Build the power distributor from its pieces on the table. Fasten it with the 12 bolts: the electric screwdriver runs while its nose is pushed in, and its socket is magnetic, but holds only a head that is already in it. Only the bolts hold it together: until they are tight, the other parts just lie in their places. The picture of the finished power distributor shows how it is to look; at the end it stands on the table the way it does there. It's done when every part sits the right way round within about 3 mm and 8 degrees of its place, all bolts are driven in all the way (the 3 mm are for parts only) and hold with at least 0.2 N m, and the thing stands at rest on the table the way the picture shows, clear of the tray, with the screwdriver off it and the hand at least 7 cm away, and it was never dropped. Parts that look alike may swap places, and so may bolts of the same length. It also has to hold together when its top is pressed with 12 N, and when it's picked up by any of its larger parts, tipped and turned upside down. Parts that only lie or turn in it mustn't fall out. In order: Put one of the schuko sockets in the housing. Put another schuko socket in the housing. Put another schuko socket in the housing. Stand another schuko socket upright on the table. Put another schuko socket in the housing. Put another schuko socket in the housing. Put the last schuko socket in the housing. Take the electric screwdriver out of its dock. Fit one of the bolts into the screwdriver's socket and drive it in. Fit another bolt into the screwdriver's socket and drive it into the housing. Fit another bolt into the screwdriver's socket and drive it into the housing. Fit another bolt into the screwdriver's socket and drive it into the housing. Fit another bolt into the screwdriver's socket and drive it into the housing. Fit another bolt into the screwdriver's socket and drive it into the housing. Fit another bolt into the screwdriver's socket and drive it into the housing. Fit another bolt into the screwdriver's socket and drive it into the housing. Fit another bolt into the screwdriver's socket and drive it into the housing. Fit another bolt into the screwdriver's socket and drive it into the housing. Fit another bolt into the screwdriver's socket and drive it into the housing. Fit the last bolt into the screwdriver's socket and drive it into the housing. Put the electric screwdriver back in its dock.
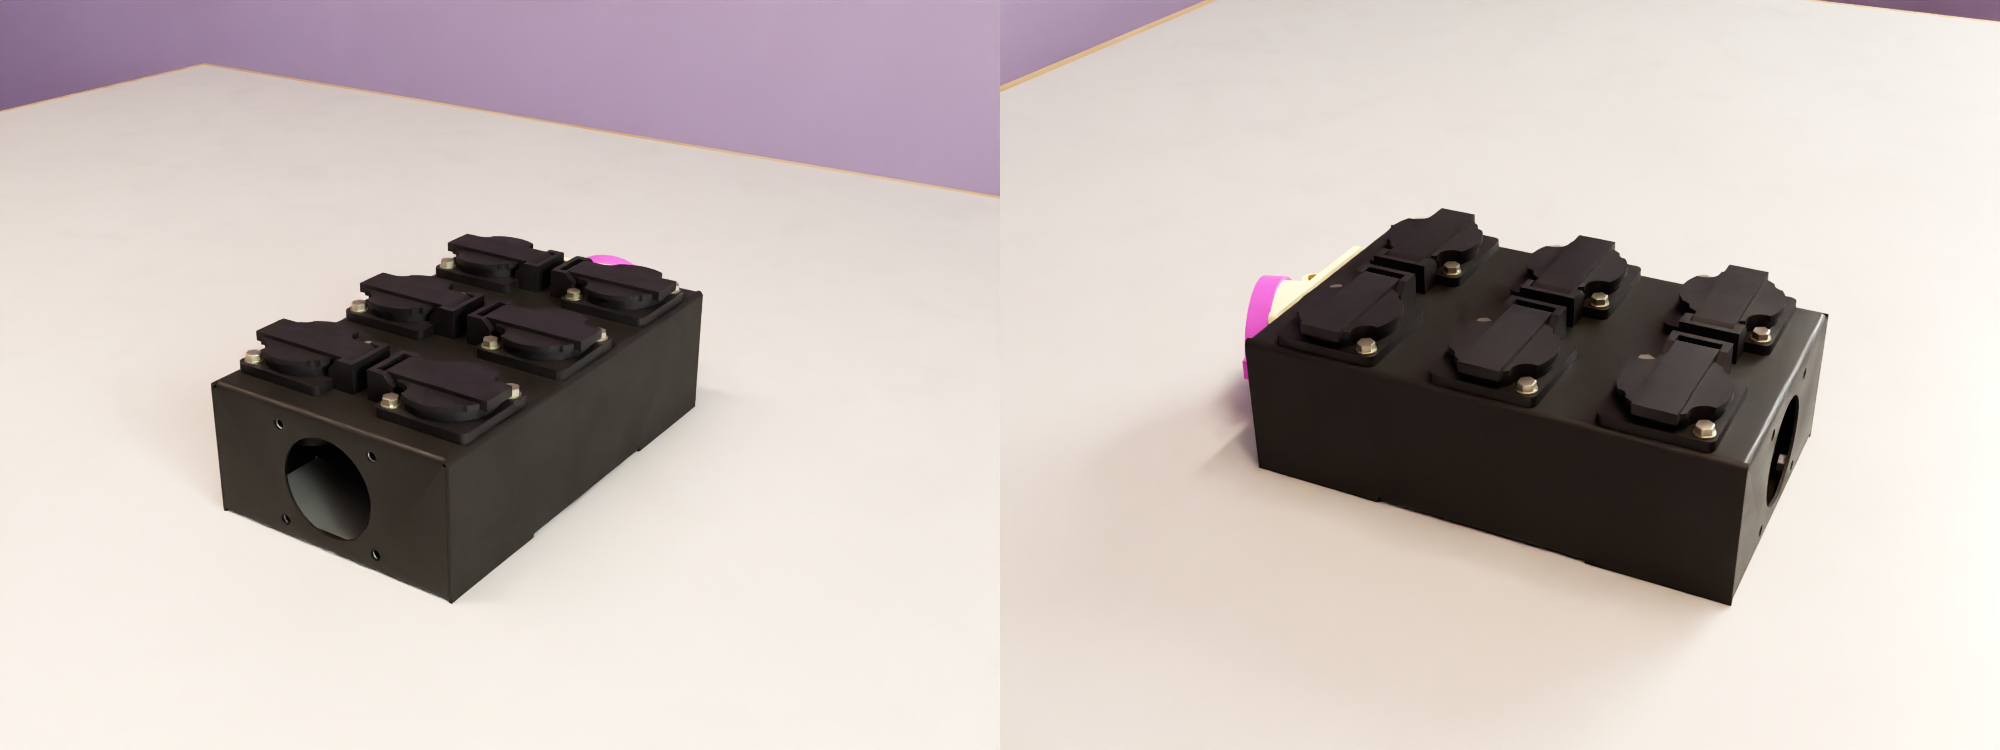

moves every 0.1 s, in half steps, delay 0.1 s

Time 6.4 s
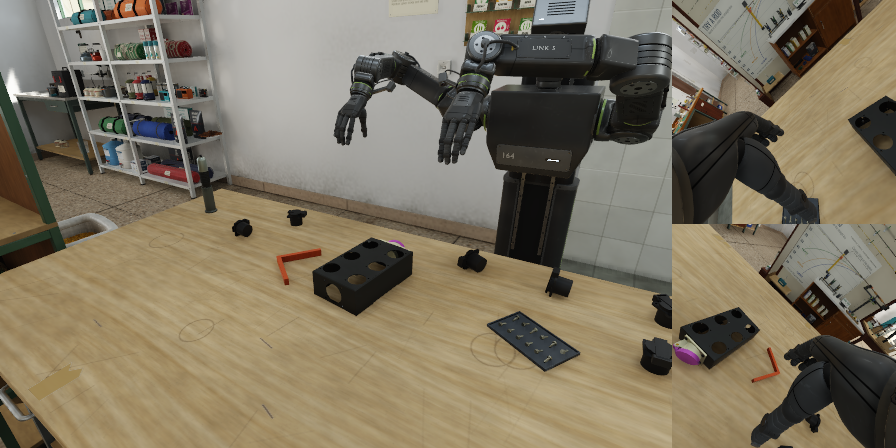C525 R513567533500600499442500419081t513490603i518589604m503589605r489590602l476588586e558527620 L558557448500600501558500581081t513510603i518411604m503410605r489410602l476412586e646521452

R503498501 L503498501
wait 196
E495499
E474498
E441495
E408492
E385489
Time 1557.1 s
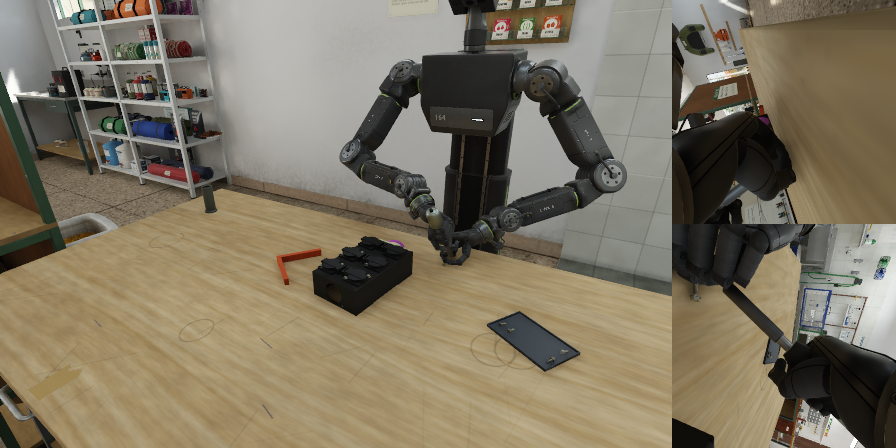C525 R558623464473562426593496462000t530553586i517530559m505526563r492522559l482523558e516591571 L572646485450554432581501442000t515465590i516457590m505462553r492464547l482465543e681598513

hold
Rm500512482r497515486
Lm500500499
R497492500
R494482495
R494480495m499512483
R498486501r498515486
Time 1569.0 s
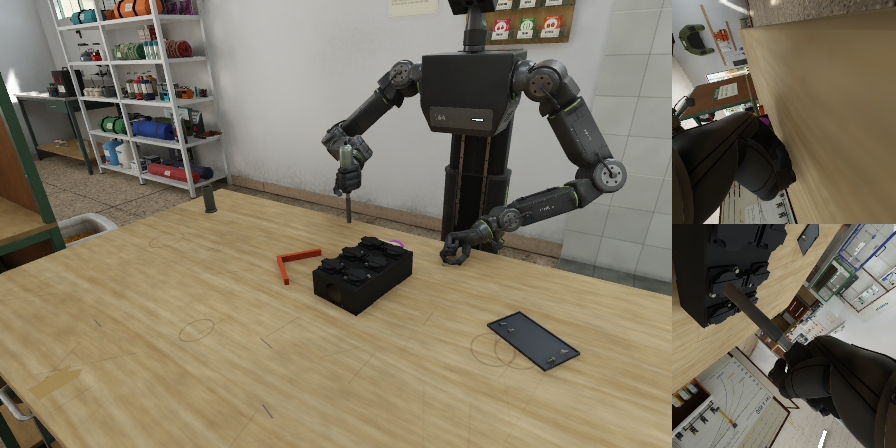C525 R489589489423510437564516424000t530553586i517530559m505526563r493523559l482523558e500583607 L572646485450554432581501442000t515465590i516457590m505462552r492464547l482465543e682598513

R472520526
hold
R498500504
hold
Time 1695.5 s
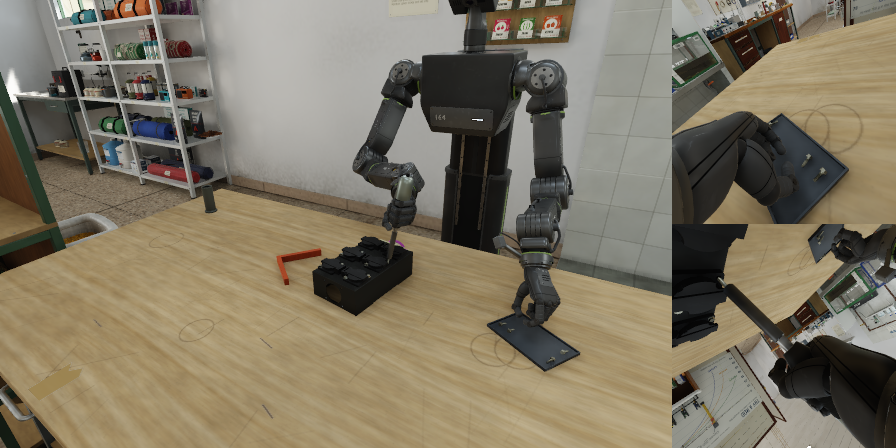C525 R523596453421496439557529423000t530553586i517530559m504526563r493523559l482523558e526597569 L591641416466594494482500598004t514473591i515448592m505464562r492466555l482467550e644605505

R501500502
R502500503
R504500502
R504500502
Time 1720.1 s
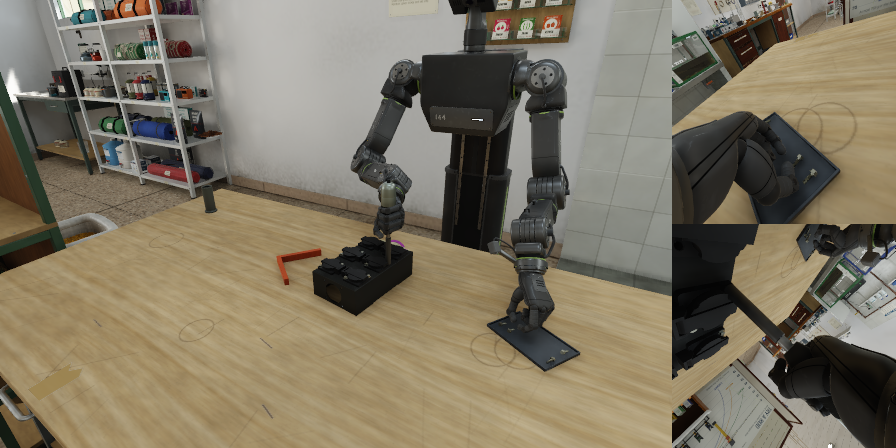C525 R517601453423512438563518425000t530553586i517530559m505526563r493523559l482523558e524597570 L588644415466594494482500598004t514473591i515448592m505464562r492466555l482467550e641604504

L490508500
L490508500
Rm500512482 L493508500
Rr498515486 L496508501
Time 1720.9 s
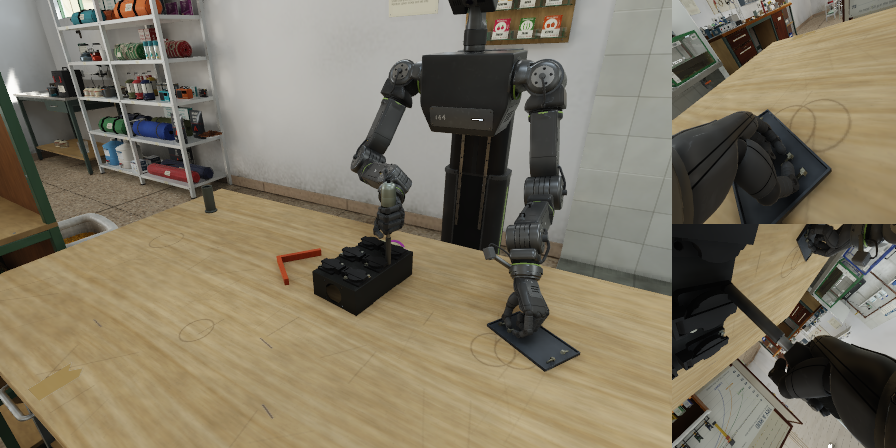C525 R517601453423512438563518425000t530553586i517530559m505525561r493523559l482523558e524597570 L586647415466594494482500598004t514473591i515448592m505464562r492466555l482467550e639604504

L501506502
R501498502m499513485 L501498502
hold
Rl500512478
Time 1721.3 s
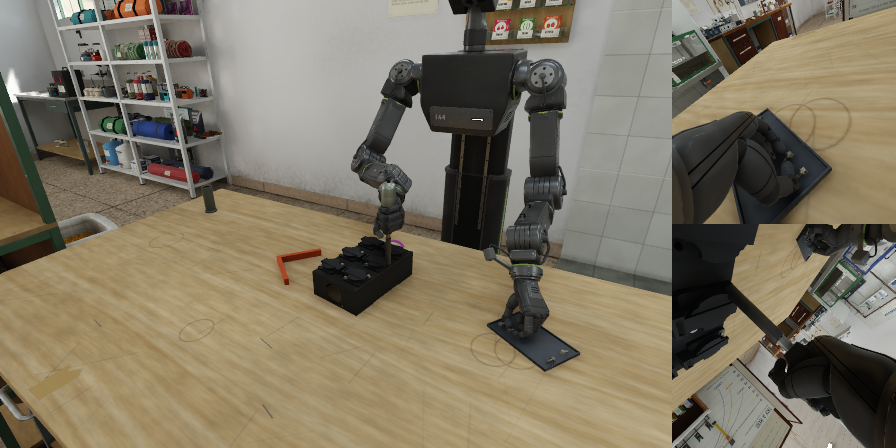C525 R517601453423512438563518425000t530553586i517530559m504525562r493523559l482523558e525597570 L586647415466594494482499598004t514472590i515448592m505464562r492466555l482467550e639604504

Rm500513485 Lt500501500
hold
hold
Rl499511478
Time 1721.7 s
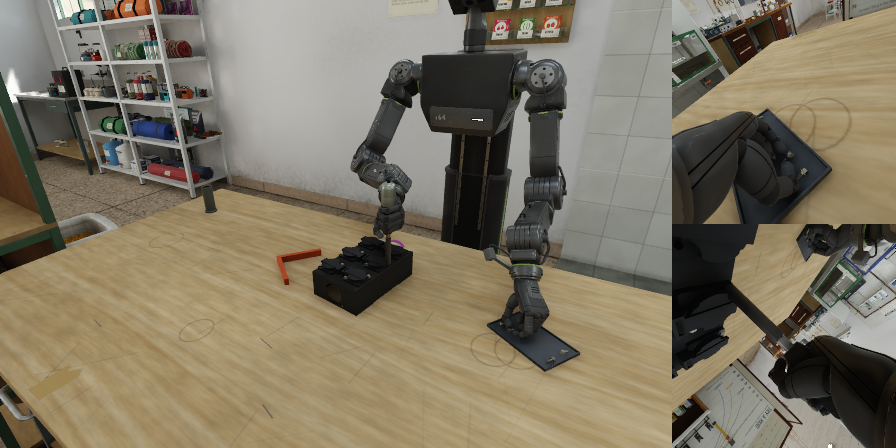C525 R517601453423512438563518425000t530553586i517530559m505525562r493523559l483523558e524597570 L586647415466594494482500598004t514473590i515448592m505464562r492466555l482467550e639604504

hold
Rm499513486
hold
Rl499511478
Rm500513486
hold
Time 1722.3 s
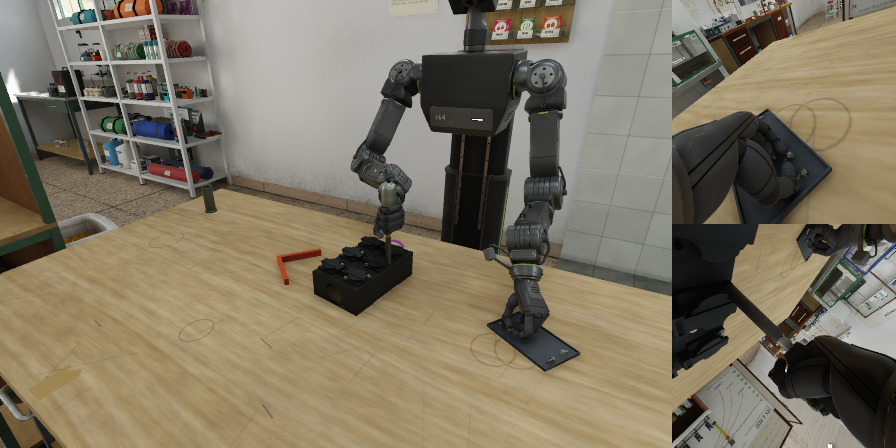C525 R517601453423512438563518425000t530553586i517530559m504526562r493523559l482523558e524597570 L586647415466594494482500598004t514473590i515448592m505464562r492466555l482467550e639604504

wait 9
Rl498511478
Rm499514487
hold
Lt500499500i500501500
Lt501496499i501504499m500500499r500500499l500500499
Rl499511478 Lt501494498i501506498m500500497r500500497l500500498
Li501505498l501500498
Lt500496498i500504498m500500497l501500498
Rl500512478 Lt500497499m500500497r500500498l501500498
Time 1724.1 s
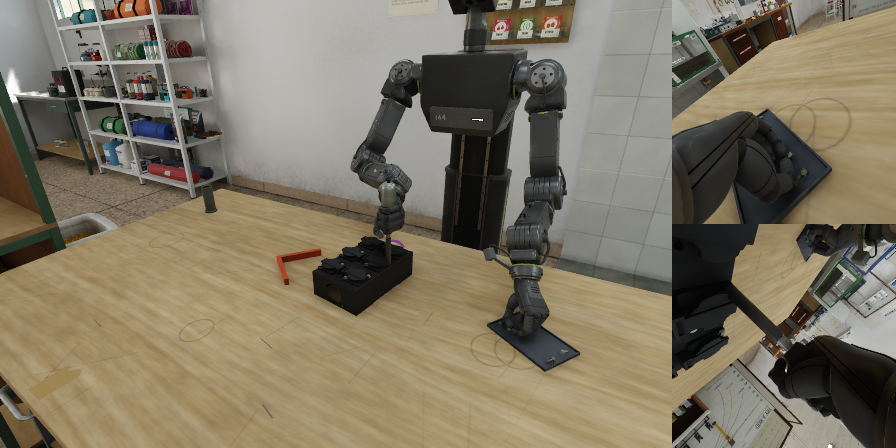C525 R517601453423512438564518425000t530553586i517530559m504526562r493523559l482523558e524597570 L586647415466594494482500598000t515468589i516454590m505464559r492466553l483467548e639604504

L501500502r500500498l500500498
Li500502499m500500497r500500498l500500498
Rm500512485 L500500503t500497499i500503499r500500498l500500498
L500500503m500500498r500500498
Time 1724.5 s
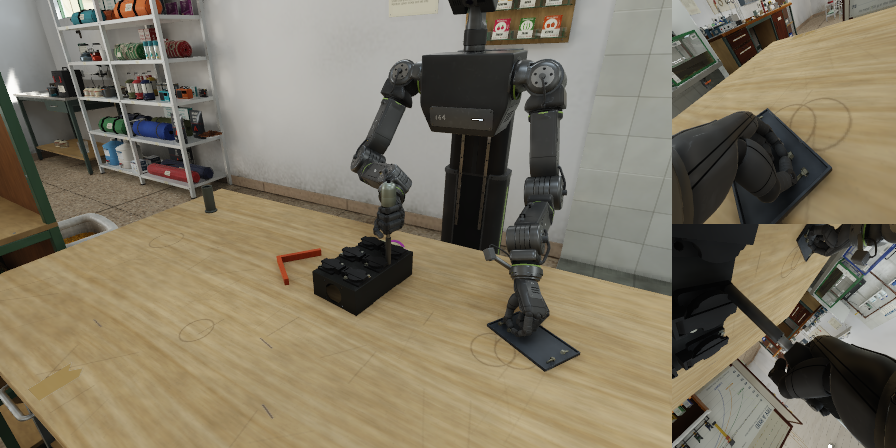C525 R517601453423512438563518425000t530553586i517530559m504527563r493523559l483523558e524597570 L586647415466594494482500598000t515467589i516454590m506464556r492466551l483467546e639604504

Lt500497499m500499498r500500498l500499498
L498502501i500503499r499499498
hold
Rm500512484 L500500500m500499499l500499499
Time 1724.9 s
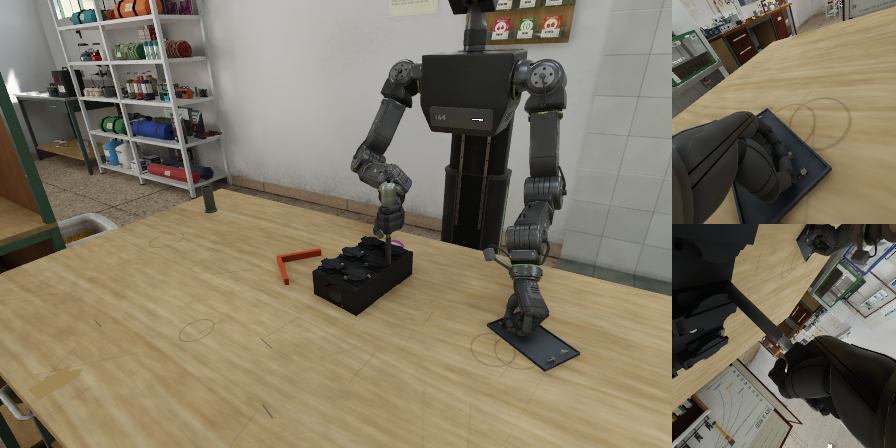C525 R517601453423512438563518425000t530553586i517530559m504527563r493523559l483523558e525597570 L586647415466594494482500598000t515467589i516454590m506463553r492466548l482466544e639604504

Rl499511478 L501500502t500497499r500499499
hold
Lr500499499l500499500
Lr500499500
hold
Lr500499500
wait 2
Rm500512484 Le466504518
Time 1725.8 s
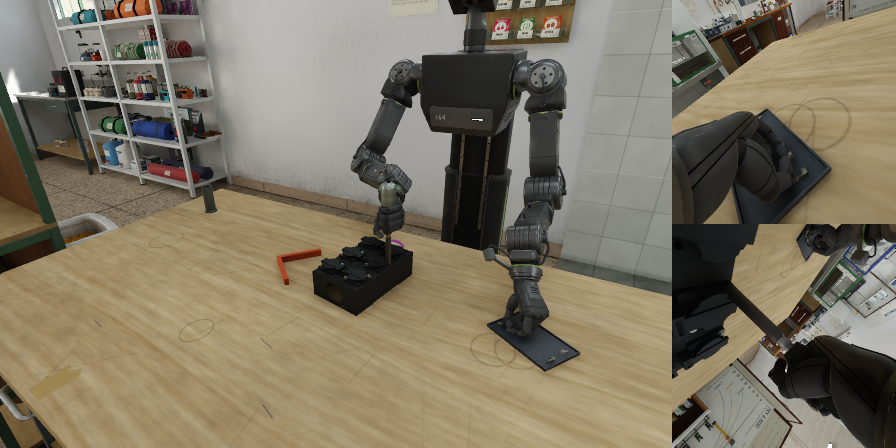C525 R517601453423512438563518425000t530553586i517530559m504527563r493523559l482523558e525597570 L586647415466594494482500598000t515467589i516454590m506462553r492464547l482465543e639604504

hold
hold
Rm500512483 Li501504499
Rl498511478 L501498502i500503499
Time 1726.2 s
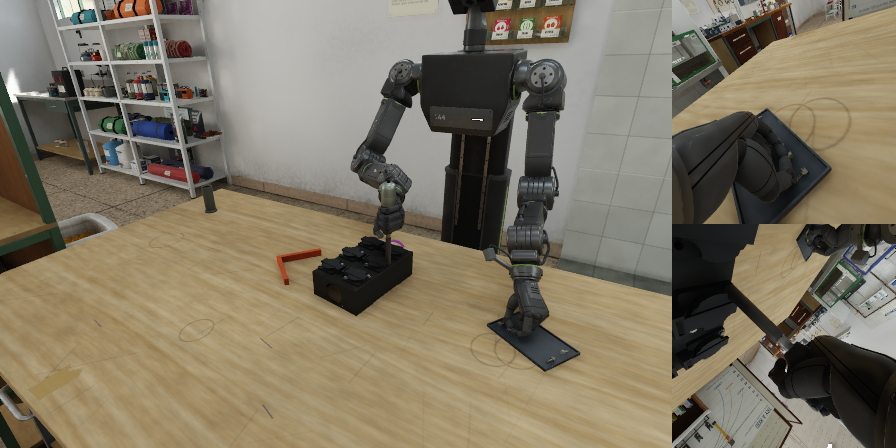C525 R517601453423512438563518425000t530553586i517530559m505526563r493523559l482523558e525597570 L586647415466594494482500598000t515467589i516454590m506462553r492464547l482465543e635605506

L501496502t500498499e506498495
L500492503i500502499m500501501r500500501
L500488503t500498499m500501502l500501501e516498488
L507482502t500499500r500501501e526498488
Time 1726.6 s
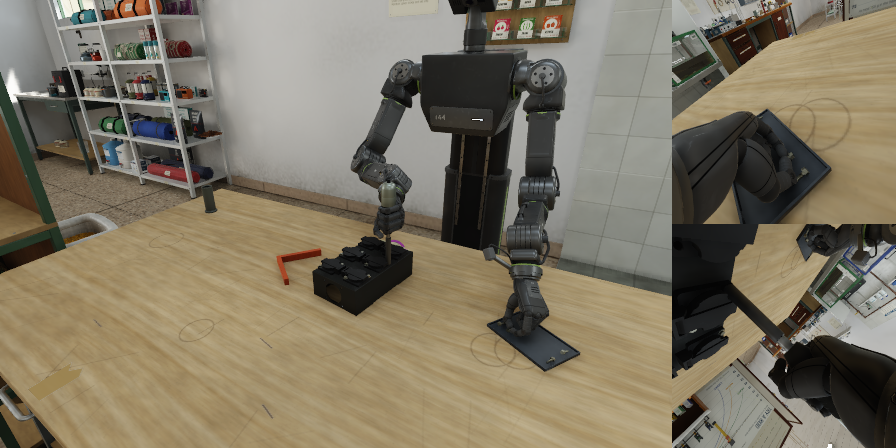C525 R517601453423512438564518425000t530553586i517530559m505526563r493523559l482523558e524597570 L586646415466594494482500598000t515467589i516454591m506463554r492464548l482465543e636605506

Rl499512478 L518476504i500501499m500500502r500501501l500501502
Ri500508489 L526470505r500501501
L529468509r500500501
Rl499512478 L525472507m500500501r500500501
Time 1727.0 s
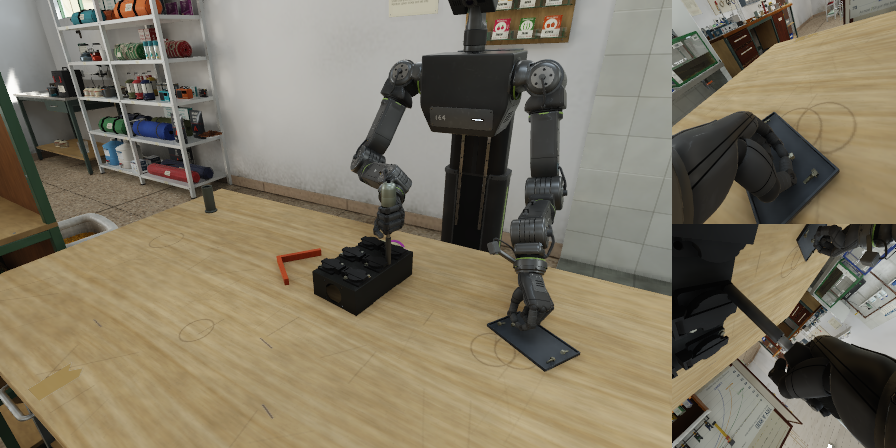C525 R517601453423512438563518425000t530553586i517530559m505526563r493523559l482523558e524597570 L590642416466594494481500598000t515467589i516454591m506463555r492465549l482466545e641605505

hold
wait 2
Lm500500501
Lr500500501
hold
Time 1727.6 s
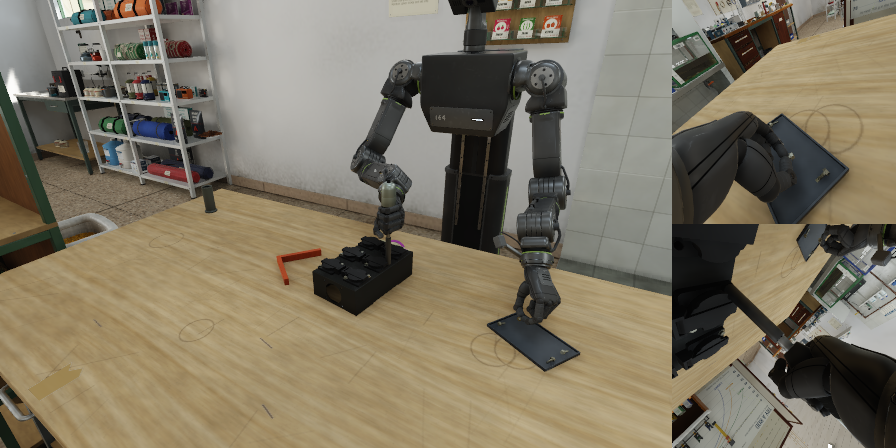C525 R517601453423512438564518425000t530553586i517530559m505526562r493523559l482523558e524597570 L591640416466594494482500598000t515467589i516454591m506463557r492465551l482466546e643605506

hold
Rm500513485
hold
Ll501500501
hold
Rl500512478
hold
hold
Rm499513486
hold
Rl499511478
Ri500507488
hold
Rl499511478
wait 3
Li500501500
hold
hold
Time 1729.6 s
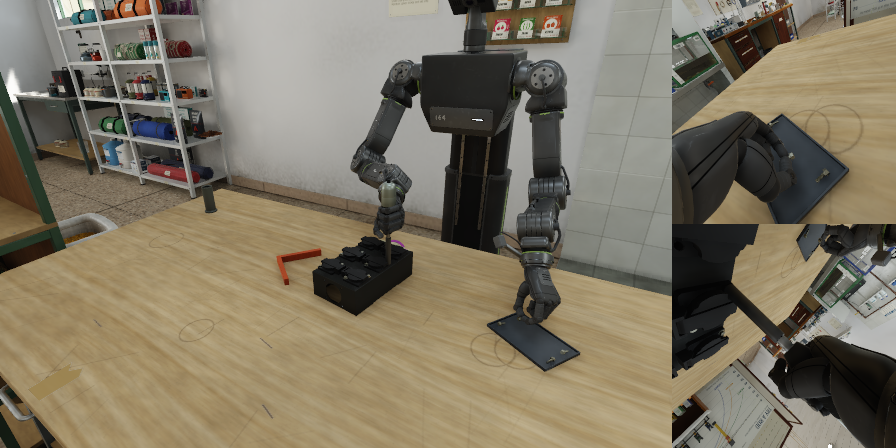C525 R517601453423512438564518425000t530553586i517530559m505526562r493523559l482523558e524597570 L591640416466594494482500598000t515467589i516454591m506463557r492465551l482466546e643605506

Rm499513486 Li500502499
hold
Rl498511478 Lt500498499
Rl499511478
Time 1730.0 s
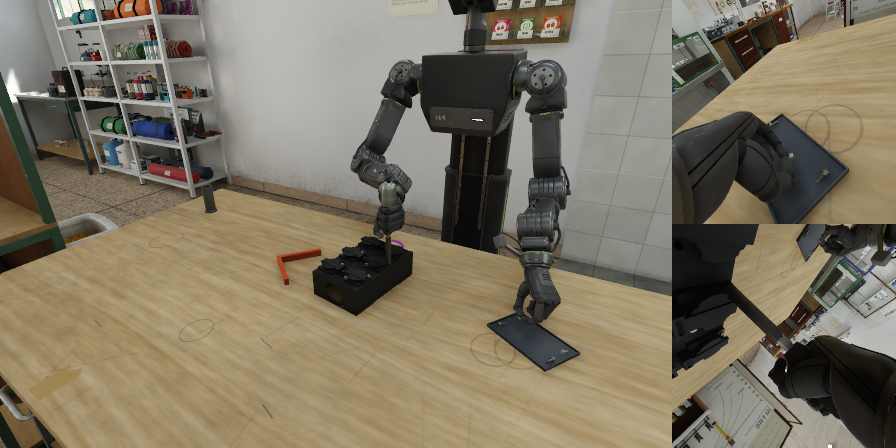C525 R517601453423512438564518425000t530553586i517530559m504526562r493523559l482523558e524597570 L591640416466594494482500598000t515467590i516454591m506463557r492465551l482466546e643605506

Rm500514487
hold
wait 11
Lt501498499
hold
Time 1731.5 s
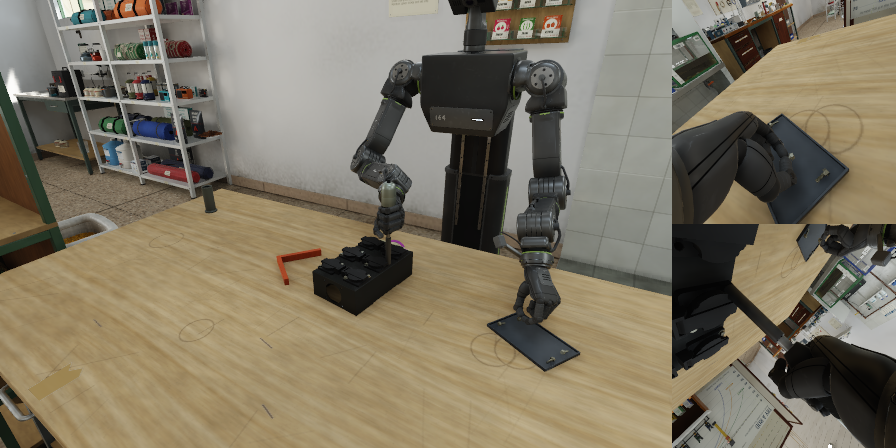C525 R517601453423512438564518425000t530553586i517530559m505526562r493523559l482523558e524597570 L591640416466594494482500598000t515467590i516454591m506463557r492465551l482466546e643605506

hold
hold
hold
hold
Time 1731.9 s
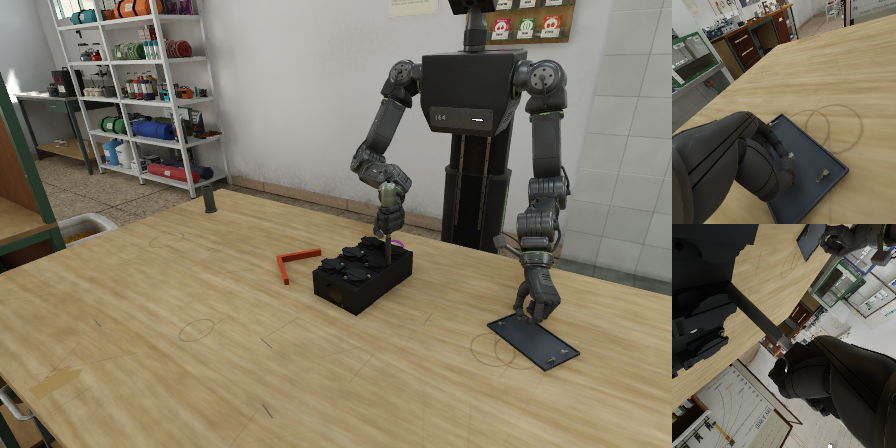C525 R517601453423512438564518425000t530553586i517530559m505526562r493523559l482523558e524597570 L591640416466594494482500598000t515467590i516454591m506463557r492465551l482466546e643605506

hold
hold
hold
hold
hold
hold
hold
hold
hold
hold
hold
hold
Ri500507487
hold
Rm499513486
hold
hold
hold
Rm500513486
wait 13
Lt500499500
hold
hold
Lt500498499
